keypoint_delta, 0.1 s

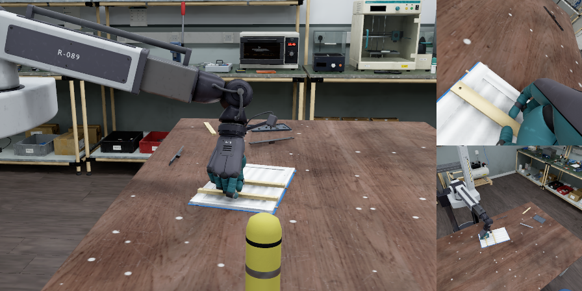R 40 398 1034, 10 97 23, -31 25 -92, 0, tips 18 33 104, 19 62 105, 7 33 70, -8 28 64, -17 31 57. Base. Camera 1165, 0 26 97, 100 0 0

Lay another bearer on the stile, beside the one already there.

R500500500502499505498501495t500497500i499504501m500500504r501501503l500500504 B500500500
